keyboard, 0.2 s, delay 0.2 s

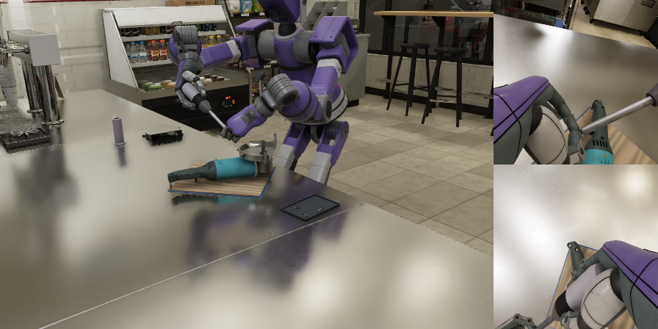R -158 297 1409, 59 55 -59, -65 76 7, 29, tips 15 24 124, 23 68 126, 6 68 125, -10 43 55. L -59 390 1321, -34 68 65, 74 -23 63, 0, tips 17 -39 106, 19 -51 108, 7 -45 63, -10 -43 56. Base. Camera 572, -1 34 94, 100 2 0

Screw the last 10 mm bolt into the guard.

R> d2 f2 s3 x15
